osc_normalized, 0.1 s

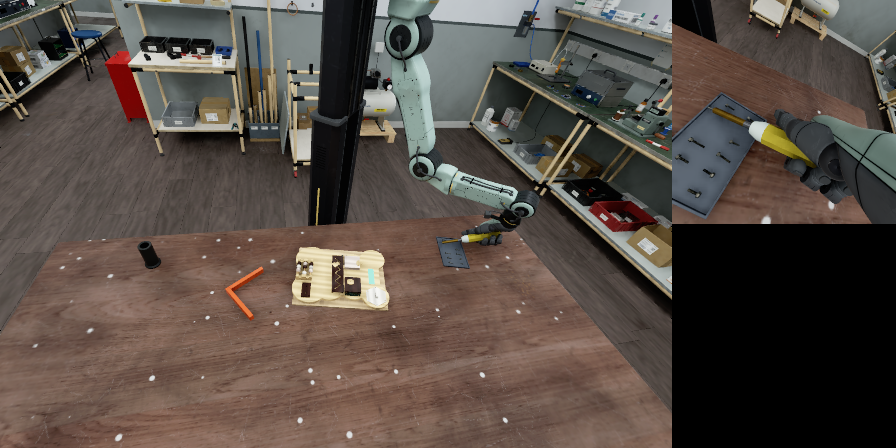R 558 -58 769, 11 -39 -91, -30 86 -41, 0, tips 80 115 95, 28 41 85, 6 39 69, -16 37 60. Base. Camera 347 -1039 1592, -28 68 -68, 89 45 9

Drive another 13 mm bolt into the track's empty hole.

[0.000, 0.000, 0.000, 0.000, 0.000, 0.000, 1.00, 0.000, 0.000, 0.000, 0.000, 0.000, 0.000, 0.000, 0.000, 0.000, 0.000, 0.000, 0.000, 0.000, 0.000, 0.000]
